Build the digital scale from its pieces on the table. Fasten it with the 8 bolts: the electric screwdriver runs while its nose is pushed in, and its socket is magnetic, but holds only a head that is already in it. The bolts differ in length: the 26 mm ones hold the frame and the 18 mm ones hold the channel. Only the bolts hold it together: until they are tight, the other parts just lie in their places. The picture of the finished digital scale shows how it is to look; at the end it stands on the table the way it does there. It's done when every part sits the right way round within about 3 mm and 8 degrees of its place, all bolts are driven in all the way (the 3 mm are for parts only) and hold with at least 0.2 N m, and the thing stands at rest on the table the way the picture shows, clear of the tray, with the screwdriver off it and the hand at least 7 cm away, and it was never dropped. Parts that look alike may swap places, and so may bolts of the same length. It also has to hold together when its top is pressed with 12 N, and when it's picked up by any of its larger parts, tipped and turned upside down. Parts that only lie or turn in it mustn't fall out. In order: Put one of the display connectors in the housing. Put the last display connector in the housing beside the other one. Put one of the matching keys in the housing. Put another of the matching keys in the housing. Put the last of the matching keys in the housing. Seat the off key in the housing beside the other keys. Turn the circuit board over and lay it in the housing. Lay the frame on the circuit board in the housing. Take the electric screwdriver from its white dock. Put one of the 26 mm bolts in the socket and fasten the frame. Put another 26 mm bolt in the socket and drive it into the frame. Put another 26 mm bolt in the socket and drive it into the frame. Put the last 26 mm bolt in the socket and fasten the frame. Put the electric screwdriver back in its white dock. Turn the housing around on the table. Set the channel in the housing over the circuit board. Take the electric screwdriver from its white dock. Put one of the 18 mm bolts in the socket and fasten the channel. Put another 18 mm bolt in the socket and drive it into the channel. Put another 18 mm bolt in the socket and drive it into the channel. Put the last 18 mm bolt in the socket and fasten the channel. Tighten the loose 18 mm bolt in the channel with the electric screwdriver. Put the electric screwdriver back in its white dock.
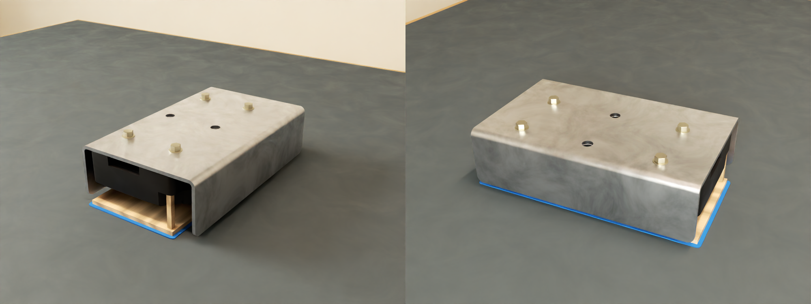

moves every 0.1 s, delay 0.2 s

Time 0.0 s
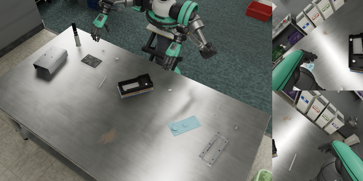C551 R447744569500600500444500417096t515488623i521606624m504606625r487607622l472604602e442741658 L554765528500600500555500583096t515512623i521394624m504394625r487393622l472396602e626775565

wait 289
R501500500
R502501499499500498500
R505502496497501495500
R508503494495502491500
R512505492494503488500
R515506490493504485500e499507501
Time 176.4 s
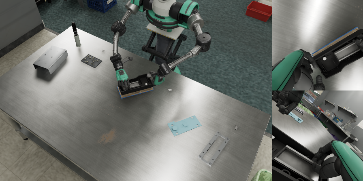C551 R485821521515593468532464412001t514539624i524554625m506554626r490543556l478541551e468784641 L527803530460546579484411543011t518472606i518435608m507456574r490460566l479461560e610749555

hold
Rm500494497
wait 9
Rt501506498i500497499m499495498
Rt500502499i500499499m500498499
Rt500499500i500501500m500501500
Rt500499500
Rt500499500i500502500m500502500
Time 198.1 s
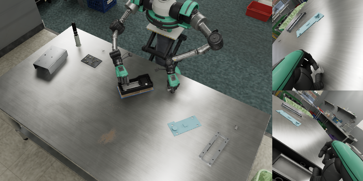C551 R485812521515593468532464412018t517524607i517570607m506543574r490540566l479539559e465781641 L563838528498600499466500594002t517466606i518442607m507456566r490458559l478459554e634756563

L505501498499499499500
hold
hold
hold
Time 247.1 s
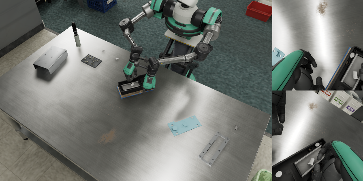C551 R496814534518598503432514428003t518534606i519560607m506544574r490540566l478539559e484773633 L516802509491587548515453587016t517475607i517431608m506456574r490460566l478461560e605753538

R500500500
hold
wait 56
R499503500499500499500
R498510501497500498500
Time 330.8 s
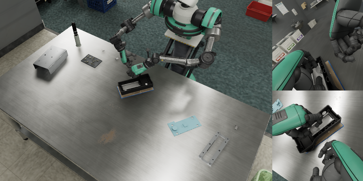C551 R500803567583554515470566431015t517526606i517569608m506543574r490540566l478539560e485788655 L497809539476597505594521528014t517474606i517432608m506457574r490460566l479461560e616772538

hold
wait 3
Li500499499
hold
hold
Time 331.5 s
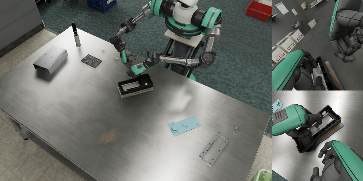C551 R500803567583554515470566431015t517526606i517569608m506543574r490540566l478539560e485788655 L497809539476597505594521528014t517474606i517433608m506457574r490460566l479461560e616772538

Li499500500
hold
Li500500501
hold
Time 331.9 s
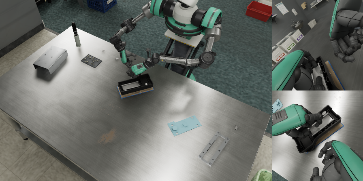C551 R500803567583554515470566431015t517526606i517569608m506543574r490540566l478539560e485788655 L497809539476597505594521528014t517474606i517432607m506457574r490460566l479461560e616772538

hold
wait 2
Li500501500
hold
hold
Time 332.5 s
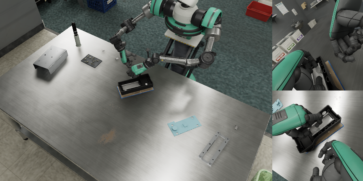C551 R500803567583554515470566431015t517526606i517569608m506543574r490540566l478539560e485788655 L497809539476597505594521528014t517474606i517432608m506457574r490460566l479461560e616772538

hold
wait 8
Li499500499
hold
hold
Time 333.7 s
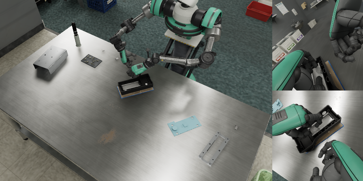C551 R500803567583554515470566431015t517526606i517569608m506543574r490540566l478539560e485788655 L497809539476597505594521528014t517474606i517433608m506457574r490460566l479461560e616772538

Li499499500
hold
hold
hold
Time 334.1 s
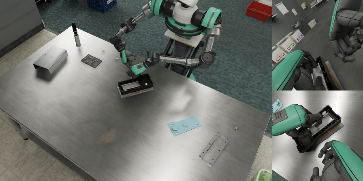C551 R500803567583554515470566431015t517526606i517569608m506543574r490540566l478539560e485788655 L497809539476597505594521528014t517474606i517432607m506457574r490460566l479461560e616772538

hold
Li500501500
hold
hold
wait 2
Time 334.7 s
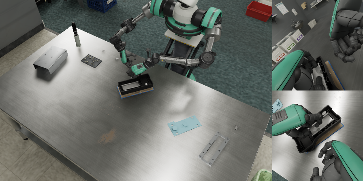C551 R500803567583554515470566431015t517526606i517569608m506543574r490540566l478539560e485788655 L497809539476597505594521528014t517474606i517433607m506457574r490460566l479461560e616772538

Li499500501
hold
hold
hold
hold
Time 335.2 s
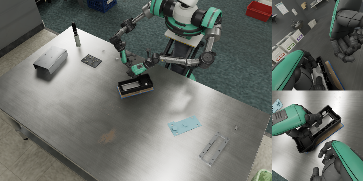C551 R500803567583554515470566431015t517526606i517569608m506543574r490540566l478539560e485788655 L497809539476597505594521528014t517474606i517432608m506457574r490460566l479461560e616772538

Li500501499
hold
L500503500
L501509500501501501500
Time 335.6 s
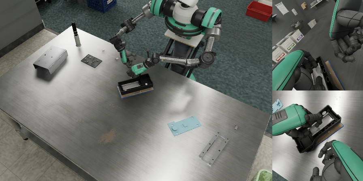C551 R500803567583554515470566431015t517526606i517569608m506543574r490540566l478539560e485788655 L497809539476597505594521528014t517474606i517433608m506457574r490460566l479461560e616772538

L502513500
L503514500500501501500
L502512500500501501500
L501511500500501501500i500499500
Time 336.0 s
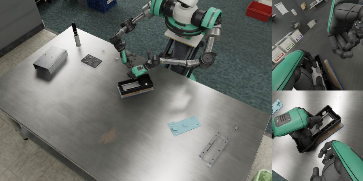C551 R500803567583554515470566431015t517526606i517569608m506543574r490540566l478539560e485788655 L498814538475597506594522526014t517474606i517433608m506457574r490460566l479461560e617774539

L501509501
L501507501
L501505501
hold
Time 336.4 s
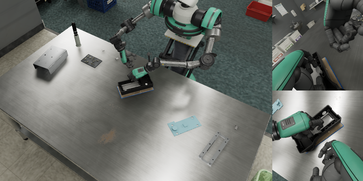C551 R500803567583554515470566431015t517526606i517569608m506543574r490540566l478539560e485788655 L498818539474596507594523526014t517474606i517432608m506457574r490460566l479461560e618776540

L500500500
hold
hold
Li500501499
hold
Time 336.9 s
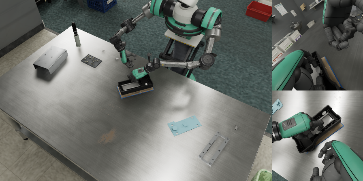C551 R500803567583554515470566431015t517526606i517569608m506543574r490540566l478539560e485788655 L498819539474596507594523526014t517474606i517432608m506457574r490460566l479461560e618777540

hold
Li499500500
hold
Li499500501
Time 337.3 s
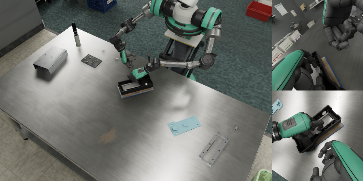C551 R500803567583554515470566431015t517526606i517569608m506543574r490540566l478539560e485788655 L498819539474596507594523526014t517474606i517433607m506457574r490460566l479461560e618777540

hold
hold
hold
hold
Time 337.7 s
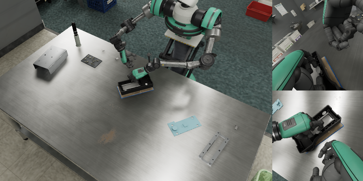C551 R500803567583554515470566431015t517526606i517569608m506543574r490540566l478539560e485788655 L498819539474596507594523526014t517474606i517432608m506457574r490460566l479461560e618777540

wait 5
Li500500499
hold
hold
hold
hold
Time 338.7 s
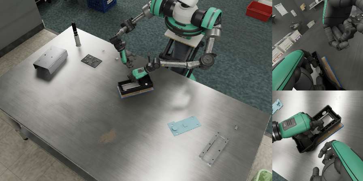C551 R500803567583554515470566431015t517526606i517569608m506543574r490540566l478539560e485788655 L498819539474596507594523526014t517474606i517432607m506457574r490460566l479461560e618777540

hold
hold
hold
hold
Li499500501
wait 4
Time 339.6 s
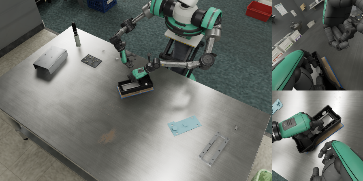C551 R500803567583554515470566431015t517526606i517569608m506543574r490540566l478539560e485788655 L498819539474596507594523526014t517474606i517432608m506457574r490460566l479461560e618777540

Li500501499
hold
hold
hold
hold
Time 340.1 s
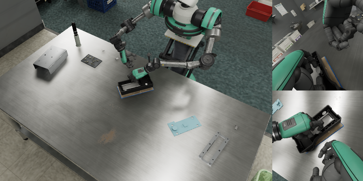C551 R500803567583554515470566431015t517526606i517569608m506543574r490540566l478539560e485788655 L498819539474596507594523526014t517474606i517433608m506457574r490460566l479461560e618777540

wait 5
Li499500500
hold
hold
hold
L500501501500499500500
L500502501i499499500
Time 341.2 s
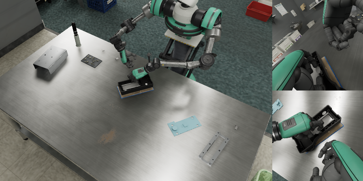C551 R500803567583554515470566431015t517526606i517569608m506543574r490540566l478539560e485788655 L498819539474596507594523526014t517474606i517433608m506457574r490460566l479461560e618777540

L500502500500499499500
hold
L501501500
hold
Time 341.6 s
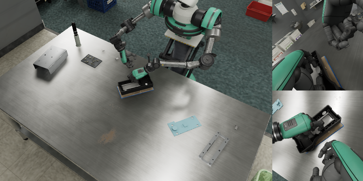C551 R500803567583554515470566431015t517526606i517569608m506543574r490540566l478539560e485788655 L498820539475597506594522527014t517474606i517432608m506457574r490460566l479461560e618777540

L502501501i500501500
hold
L501500501
L500500500500500498500
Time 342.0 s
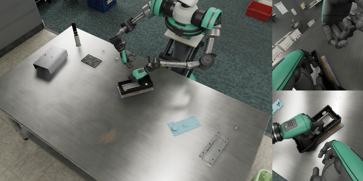C551 R500803567583554515470566431015t517526606i517569608m506543574r490540566l478539560e485788655 L499820539475597506594522527014t517474606i517432608m506457574r490460566l479461560e618777540

L499500500501500495500
L498499500503500492500e487489499
L497500499503500491500
L496499499503500492500
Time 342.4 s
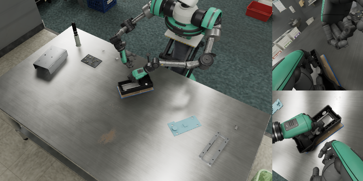C551 R500803567583554515470566431015t517526606i517569608m506543574r490540566l478539560e485788655 L499821539482598508595515528014t517474606i517433608m506457574r490460566l479461560e615775540

L497499499502500492500
L498500499502500492500
L498501499502500493500
L498503499502500495500
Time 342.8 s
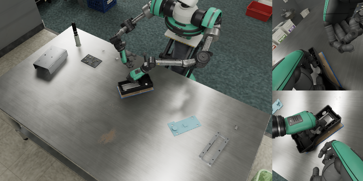C551 R500803567583554515470566431015t517526606i517569608m506543574r490540566l478539560e485788655 L498821539494599512596502528014t517474606i517433608m506457574r490460566l479461560e609772541

L499503500501500497500
L500503500
L501503500
L501503500
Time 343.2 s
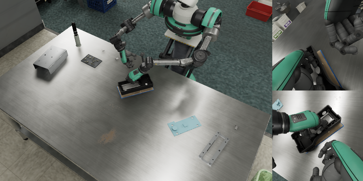C551 R500803567583554515470566431015t517526606i517569608m506543574r490540566l478539560e485788655 L497822538499599514596497528014t517474606i517433608m506457574r490460566l479461560e606771542

L500502500
hold
L499501500
hold
